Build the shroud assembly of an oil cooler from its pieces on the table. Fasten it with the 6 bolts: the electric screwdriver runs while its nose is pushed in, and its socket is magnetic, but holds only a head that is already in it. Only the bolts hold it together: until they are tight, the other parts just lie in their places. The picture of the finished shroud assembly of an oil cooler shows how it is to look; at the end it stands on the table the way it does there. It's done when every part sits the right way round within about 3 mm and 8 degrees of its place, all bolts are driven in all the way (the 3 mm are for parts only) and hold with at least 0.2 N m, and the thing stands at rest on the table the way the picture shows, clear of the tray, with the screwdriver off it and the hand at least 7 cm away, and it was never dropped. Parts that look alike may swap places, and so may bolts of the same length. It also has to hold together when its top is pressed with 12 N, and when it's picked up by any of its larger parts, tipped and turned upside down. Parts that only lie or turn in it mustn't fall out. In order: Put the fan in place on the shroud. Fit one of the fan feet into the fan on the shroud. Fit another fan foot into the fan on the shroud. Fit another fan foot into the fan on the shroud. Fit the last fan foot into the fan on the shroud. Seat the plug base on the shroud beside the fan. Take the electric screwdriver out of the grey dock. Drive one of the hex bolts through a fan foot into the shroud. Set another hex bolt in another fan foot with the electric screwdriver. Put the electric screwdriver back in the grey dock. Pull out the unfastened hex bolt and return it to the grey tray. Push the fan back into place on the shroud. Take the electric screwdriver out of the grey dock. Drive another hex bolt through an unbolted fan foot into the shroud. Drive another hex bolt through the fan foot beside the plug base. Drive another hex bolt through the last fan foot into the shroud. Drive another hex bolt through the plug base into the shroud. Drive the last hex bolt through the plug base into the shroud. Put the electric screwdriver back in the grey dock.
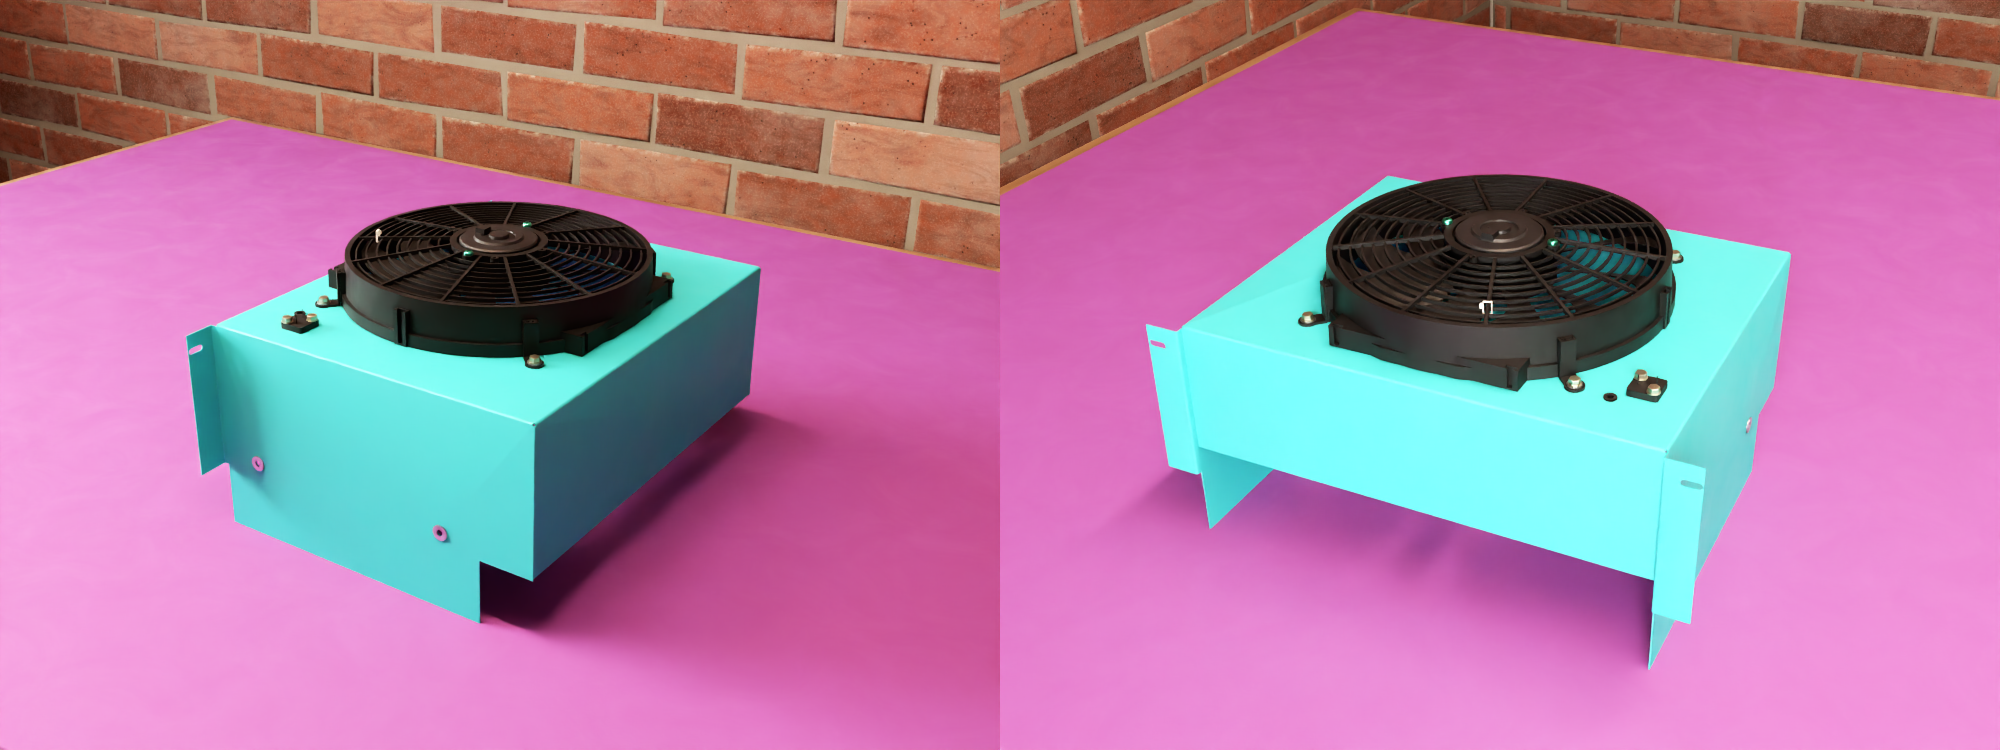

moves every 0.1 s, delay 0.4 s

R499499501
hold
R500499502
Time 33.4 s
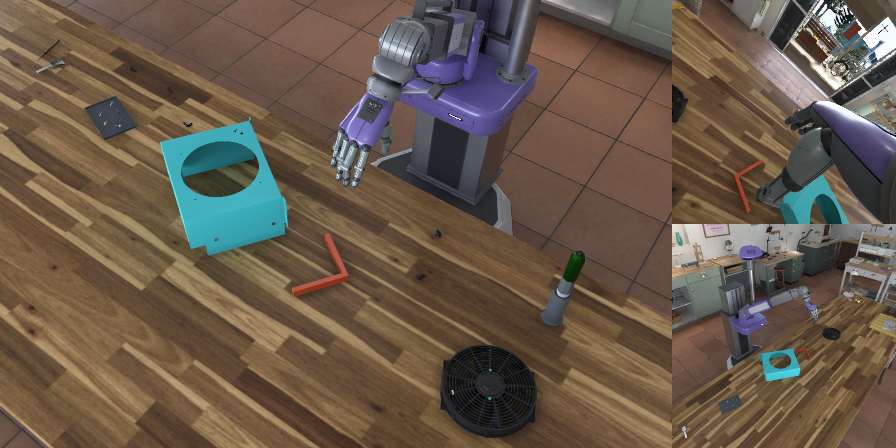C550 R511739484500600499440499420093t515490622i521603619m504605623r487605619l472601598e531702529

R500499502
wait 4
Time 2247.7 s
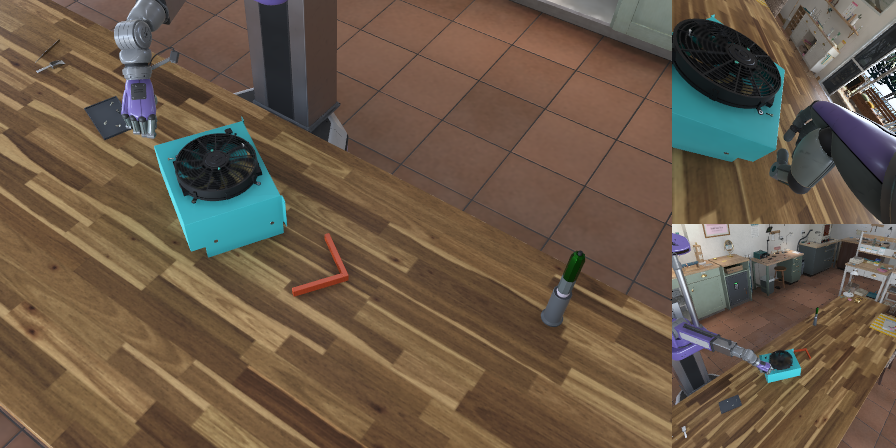C550 R391793560500600496514496401001t517533603i518563605m506536586r491532578l482532570e390743613

R505504496
R501500500
hold
hold
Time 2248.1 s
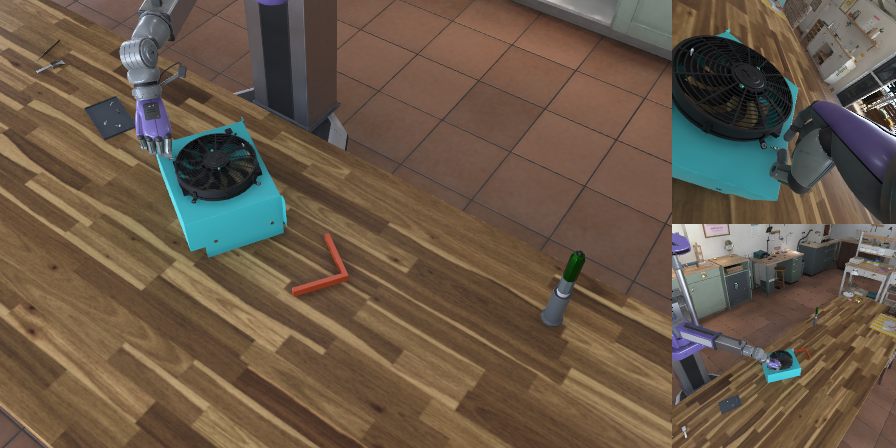C550 R398796549501600500526499404001t517533603i518563605m506536586r491532578l482532570e394745600

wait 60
Rt500501501i500499500
R500500502500503500500t500502500i500498499r500499499
R499503502500507500500t501504498i501495498m500499497r500499496l500500498
R499505503500511500500t500501500i500499500m500501500r500499500l500500501
R498506503500514500500t500499501i500501501m500501501
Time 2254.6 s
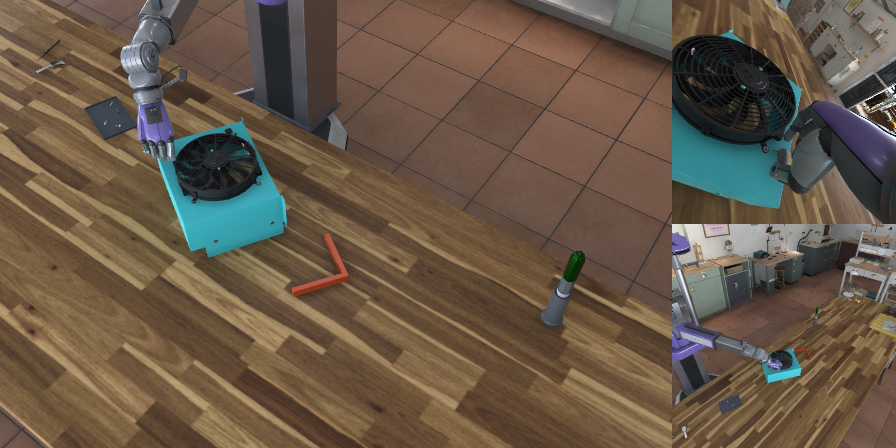C550 R399797549501600500527499404001t517533603i518563605m506536586r491532578l482532570e394745600

R499505503499513500500r500500501
R499503502499509500500
R499502502500506500500
R500503501
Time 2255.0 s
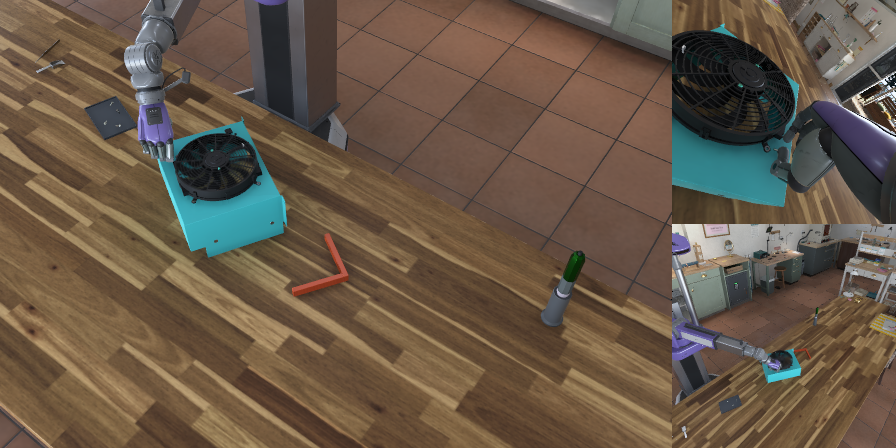C550 R399798550501600500515500401000t518536603i519560604m506536585r491531578l482532569e397747602

R500503501
R500502501
hold
R500500501
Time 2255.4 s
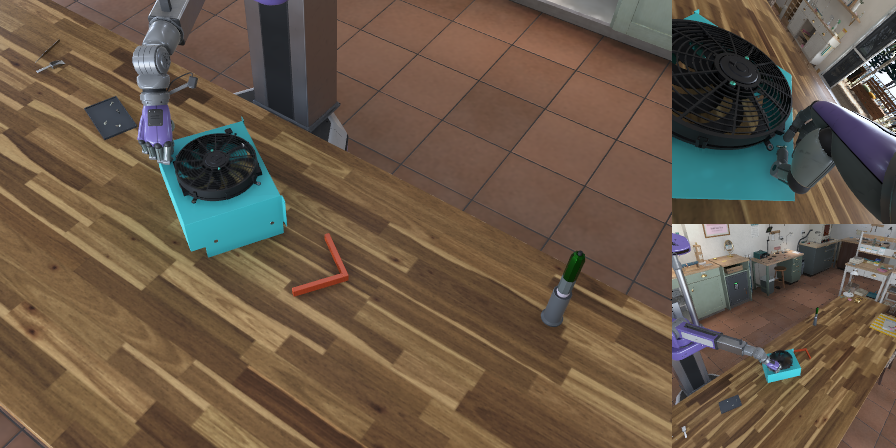C550 R398800550501600499503499400000t518534604i519561605m506536587r491531579l482532570e399748603

hold
hold
Ri499501500
hold
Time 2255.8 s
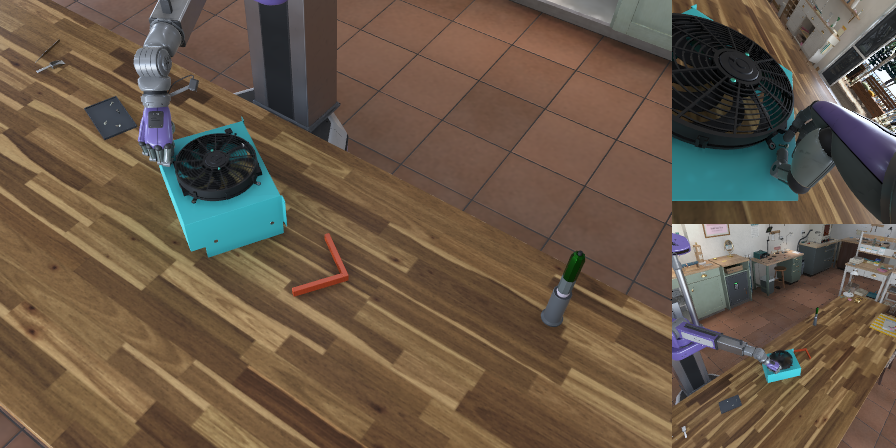C550 R398802550501600499503499400000t518534604i518561604m506537587r491531579l482532570e399749602

hold
hold
hold
hold
hold
Ri499501501
hold
hold
hold
hold
Ri499502501
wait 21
Ri499502502
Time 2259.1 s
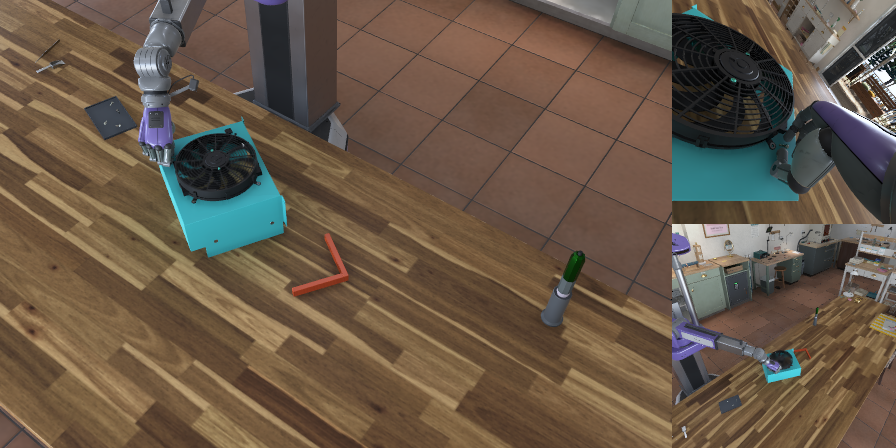C550 R398802550501600499503499400000t518534604i518562604m506537587r491531579l482532570e399749603

hold
hold
hold
hold
hold
hold
Ri500502501
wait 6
Ri499502501
Ri499502500
hold
hold
Ri499501501
hold
hold
hold
hold
Rt500503500i500498500
R500500502t500502499r500500499
Rt501504498i501496498m500498496r500499496l501500498
Rt500504498i501496498l501499496
Rt500504498i501496498m500498496r500499496l502499496
Rt500503499m500498496r500499496l502499496
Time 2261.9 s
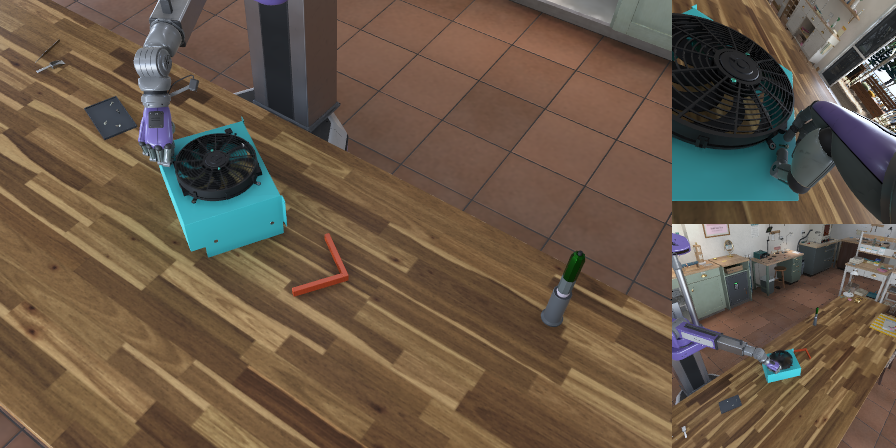C550 R398802550501600499503499400000t518535604i518561604m506537587r491531579l482532570e399749603

R500499501t499497502i499502502m500501503r500501503l499502504
Rt500496502i499503502m500501503r500501503l499502505
Ri499504503
Rm500501503
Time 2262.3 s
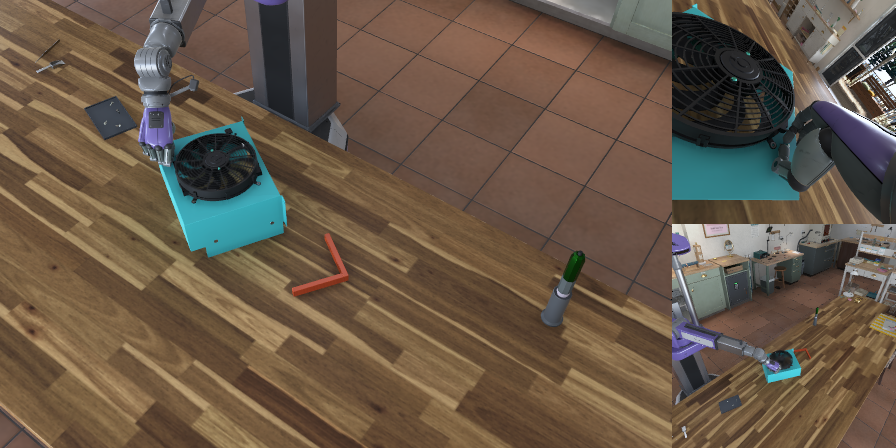C550 R398802550501600499503499400000t518540602i519557602m506534582r492530575l483531566e399749603

R500500501i499503502l500500502
Rm500501502
Rl500500501
Rt500502500i500500501
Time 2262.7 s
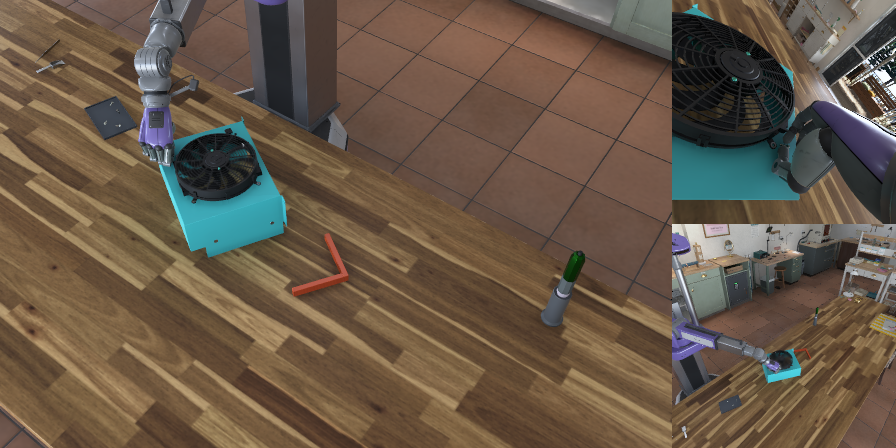C550 R398802550501600499503499400000t518537604i519558604m507535586r492531578l482532569e399749603

R500500500t500502499i500498499m500500499r500500499
R501500500t500505498i501496498m500499496r500499496l501500497
Ri501496498m500498496l502499496
Rt500500501i500501501m500501501r500500501l500500501
Ri499503502
hold
R500500501i499503502
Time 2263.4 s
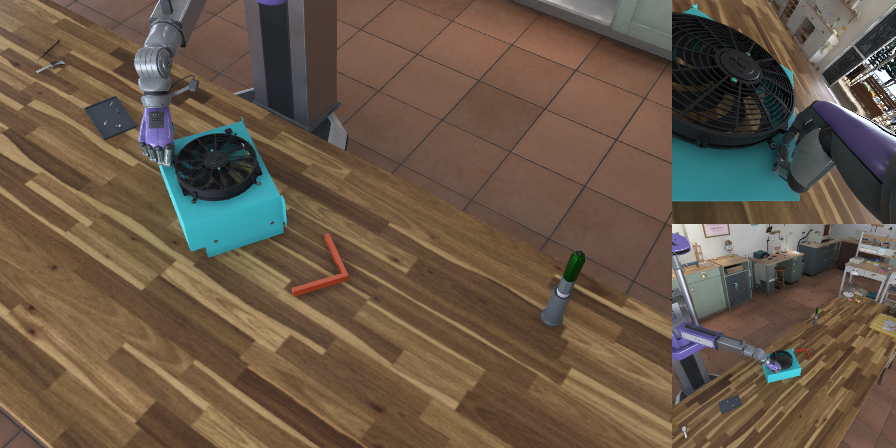C550 R398802550501600499503499400000t518540603i519556602m507535584r492531576l482532568e399749602

hold
Rt499498501i499503502
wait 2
Rt500500501i500500501
Rt500504500i500496499
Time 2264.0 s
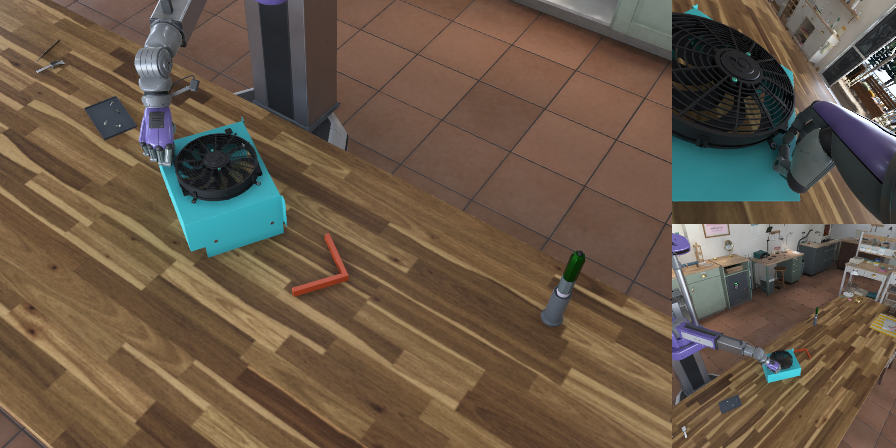C550 R399802550501600499503499400000t517539604i519556603m507536586r492531578l482532570e399749603

R500500501500500501500
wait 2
Rt500498499i500498499r500500499
Rt501501498i501496497m500499497r500499496l501500498
Rm500498496l502499496
Rt501503499i501496498m500498496r500499496
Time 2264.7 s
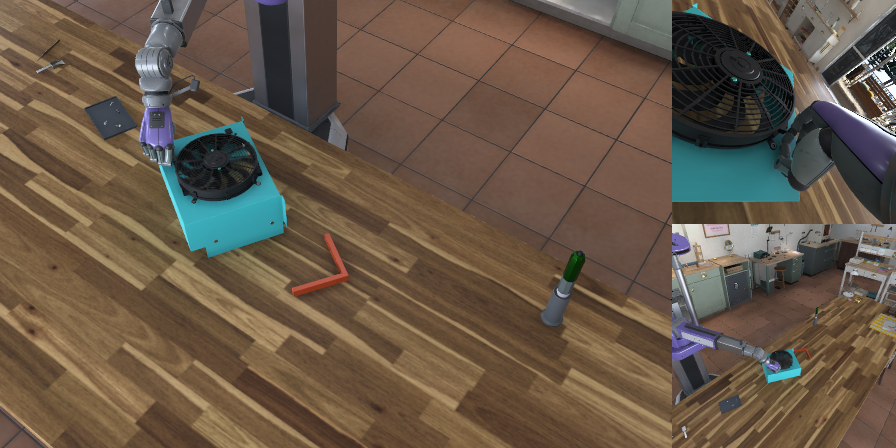C550 R399802550501600499503499400000t517542604i520554603m507536586r492531578l482532570e399749603

Rm500498496r500499496l502499496
Rt500503499m500498496r500499496l501499496
Rm500499496r500499496l501499496
Rt500503498m500499496r500499496l501499496
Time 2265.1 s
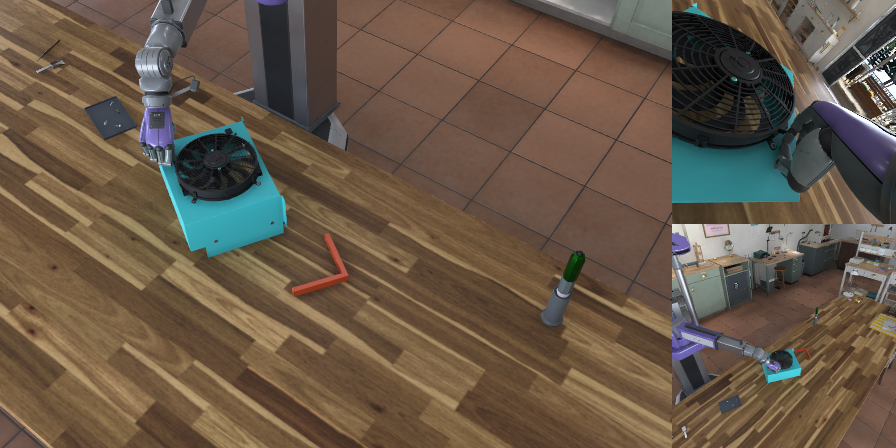C550 R398802550501600499503499400000t518541602i520553602m507535583r492530576l483531567e399749603

Rm500499496r500499496
Rm500499496r500499496l500500498
R500499502m500499496r500499496
R500498502m500500496r500500496l500501499
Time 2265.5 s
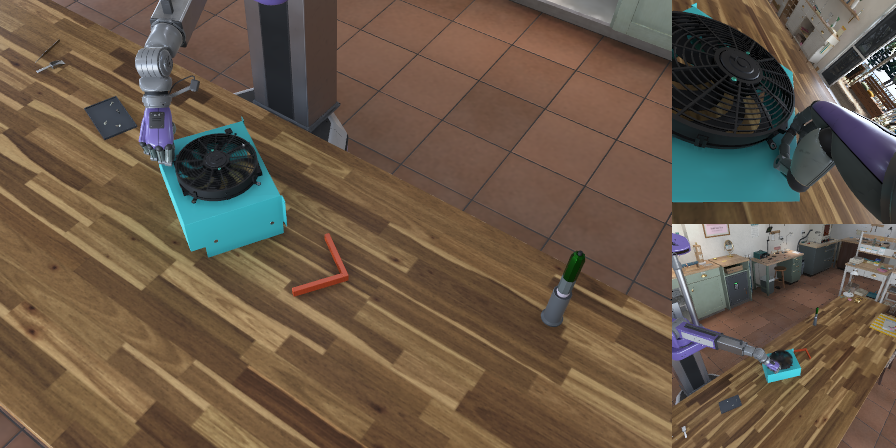C550 R398802550501600499503499400000t518542603i520553602m507533578r492529571l484530562e399749603

R500497502500500500500m500500497l500501499
R500496501m500500497r500500497l500501499
R499495501r500500497l500501499
Rt500504498
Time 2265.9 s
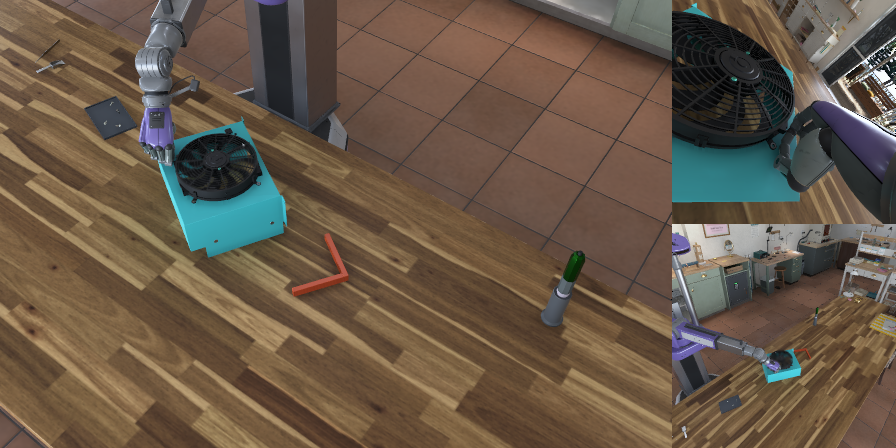C550 R398802550501600499503499400000t518542603i520552602m507532573r492528567l484530559e399749603

R499497501r500501498
Ri500496498
hold
Rt500503498
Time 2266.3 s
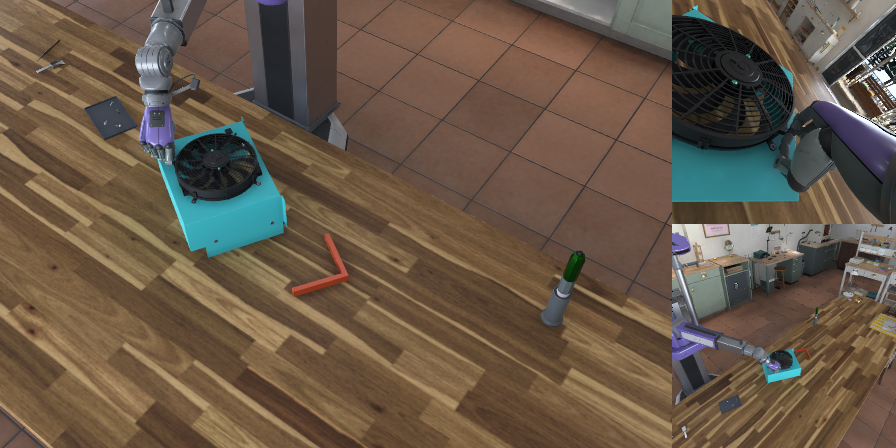C550 R399801550501600499503499400000t518542603i520552602m507532570r492528564l483531557e399748603

Ri500497498m500501502r499501500l500500502
Rm500501503l500500503
Rr500500501
Rm500500502
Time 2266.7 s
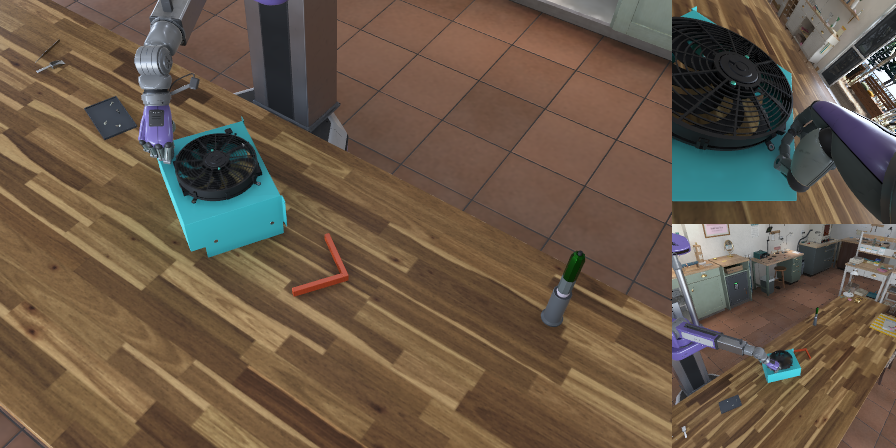C550 R398800550501600499503499400000t518541603i520552602m507532570r492529564l483531557e399748603

Rm500500502l501500502
hold
Rt500504497
hold
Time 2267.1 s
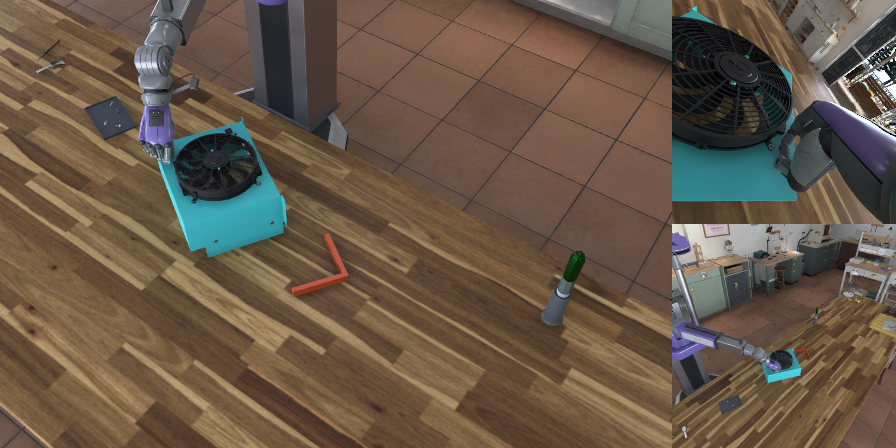C550 R398800550501600499503499400000t518542603i520552602m507533574r492529566l483531559e399748603

hold
hold
Rr499500500
hold
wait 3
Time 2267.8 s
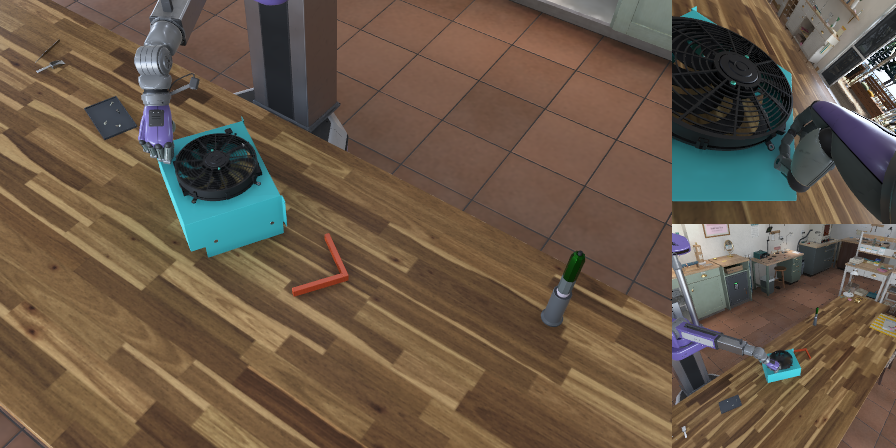C550 R398800550501600499503499400000t518542603i520552602m507533574r492529567l483531559e399748603

Ri500498499
hold
hold
hold
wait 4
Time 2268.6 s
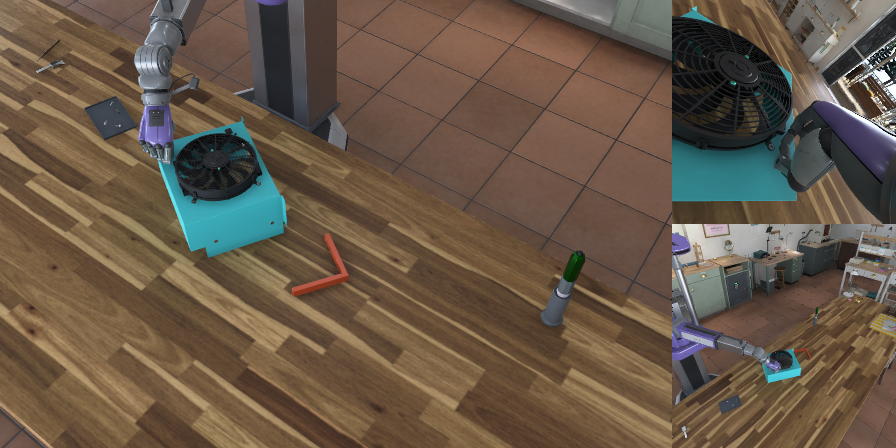C550 R398800550501600499503499400000t518542603i520552602m507533574r492529567l483531559e399748603

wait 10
R500498502
R500497501
R500496501
hold
hold
hold
hold
hold
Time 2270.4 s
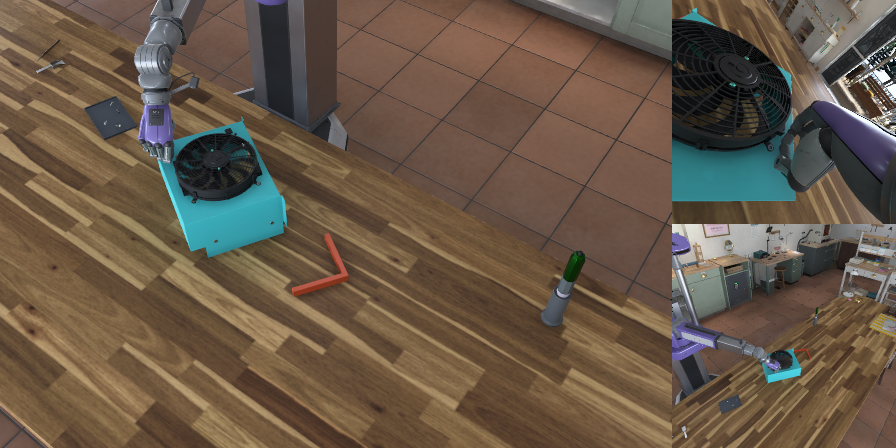C550 R398800550501600499503499400000t518542603i520552602m507533574r492529567l483531559e399747603

Ri500498500
hold
R499498501
R499497501t500505496
R500496501
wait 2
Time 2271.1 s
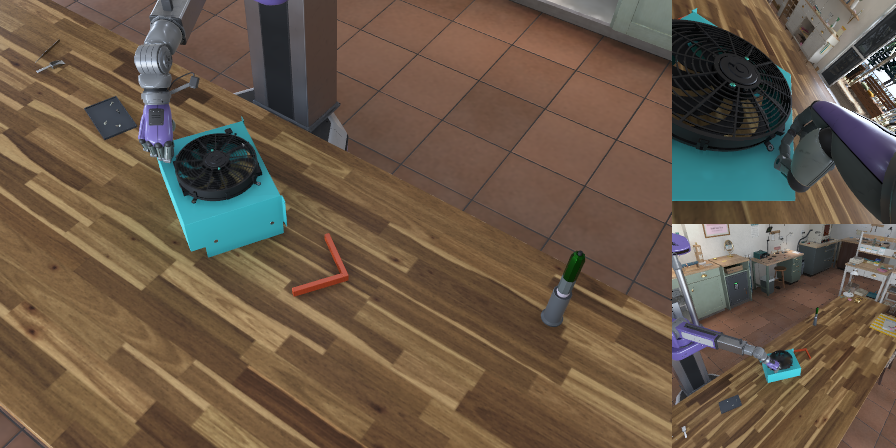C550 R398800550501600499503499400000t517542603i520551602m507533574r492529567l483531559e399747603

hold
hold
hold
hold
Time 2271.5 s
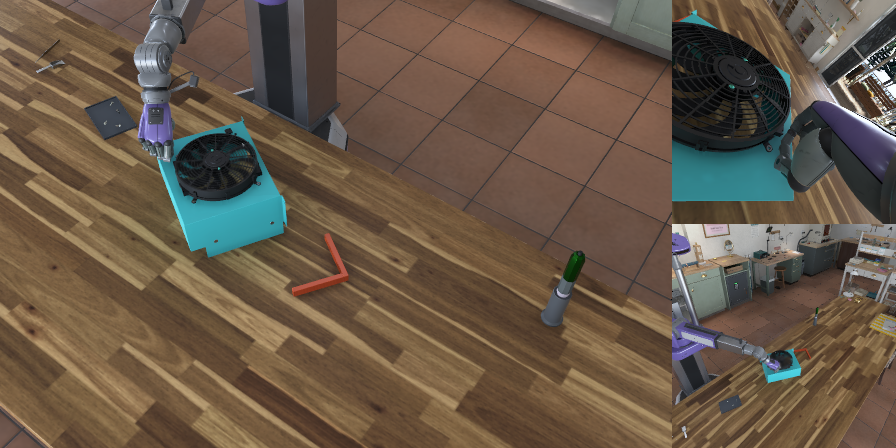C550 R398799550501600499503499400000t517542603i520551602m507533574r492529567l483531559e399747603

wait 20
Rt501505496
hold
hold
hold
hold
hold
hold
hold
hold
hold
R499498501500501500500
R499498502500505500500
R499498502500509500500
R499499503500511500500
R499499503500512500500
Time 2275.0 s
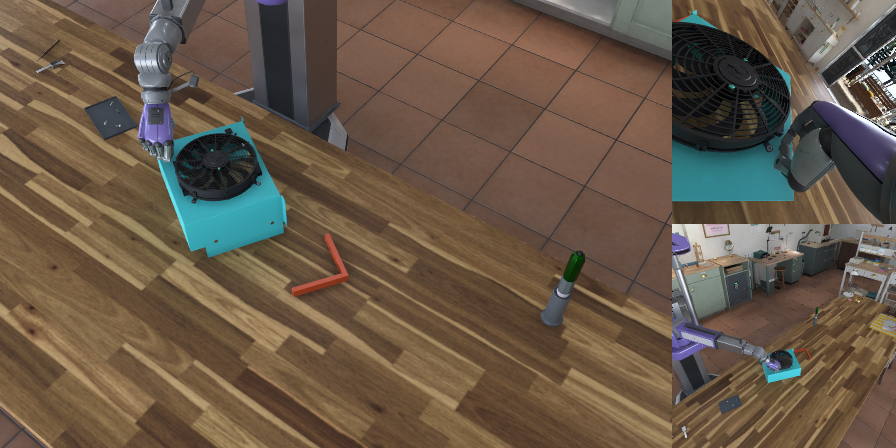C550 R398799550501600499502499400000t518542603i520551602m507533574r492529567l483531559e399747603

R499499503500513500500
R499498502500514500500
R499498503500514500500
R498499503500513500500
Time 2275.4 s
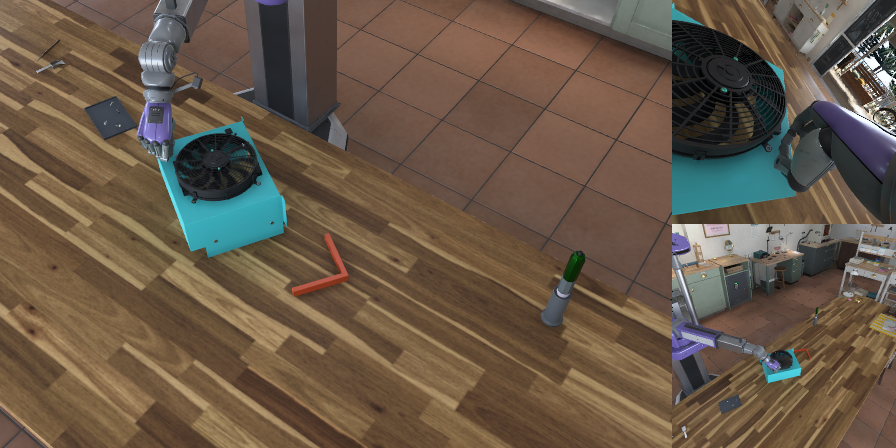C550 R398799551501600500487500401000t518542603i520551602m507533574r492529567l483531559e402747604

R498499503500513501500
R499499502500513501500
R500498502500512500500
R499499502500510500500
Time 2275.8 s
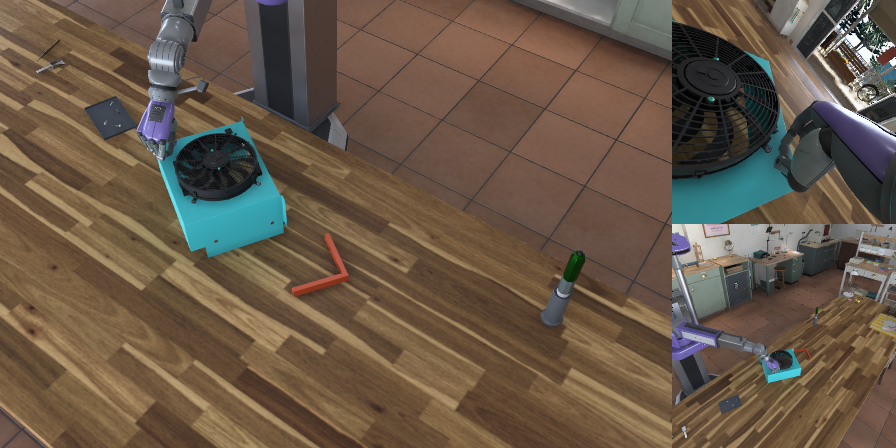C550 R397799551501600499468500405000t518542603i520551602m507533574r492529567l483531559e406746604

R499499502500506500500
hold
hold
hold
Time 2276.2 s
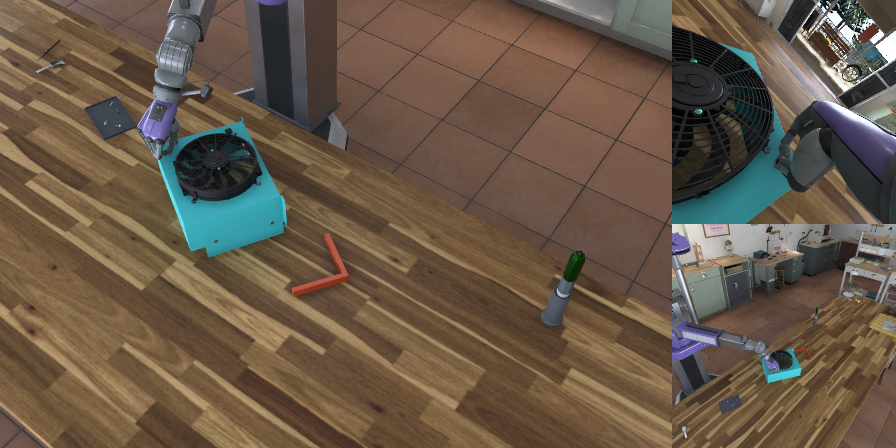C550 R397799552501600499452500412000t518542603i520551603m507533574r492529567l483531559e410746603

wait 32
R499498502
R494496510
R487493519499500500500
R481492528
R477493534499500501500
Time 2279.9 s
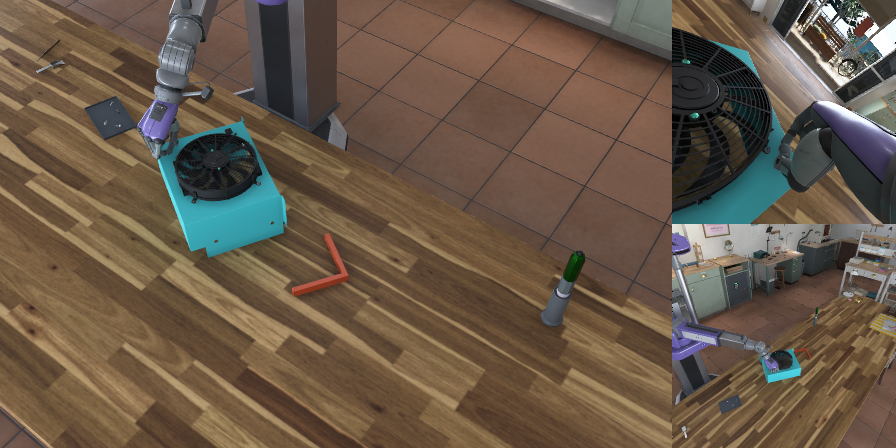C550 R397799552501600499451500413000t518542603i520551603m507533574r492529567l483531559e410746603

R474496538
R473500539500499500500
R474505537
R475508537
